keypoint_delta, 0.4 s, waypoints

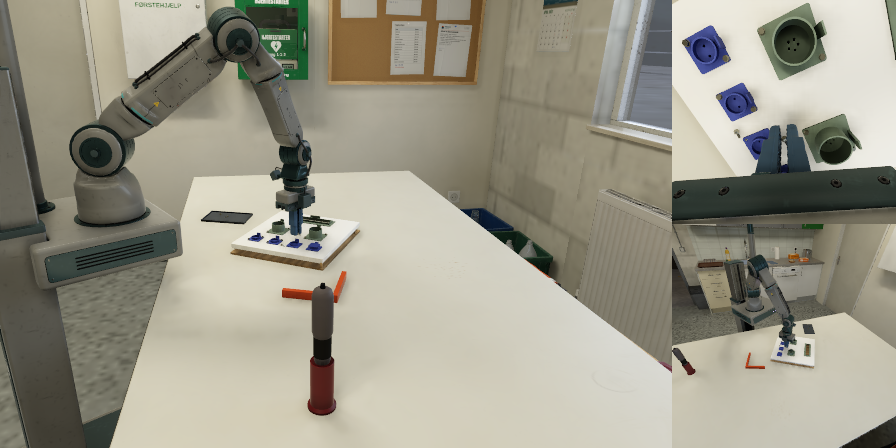R -105 507 1330, 0 100 0, 64 0 77, 6. Base. Camera 569, 1 34 94, 100 -2 0

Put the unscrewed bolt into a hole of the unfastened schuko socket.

R493500503512500491489500511 B500500500
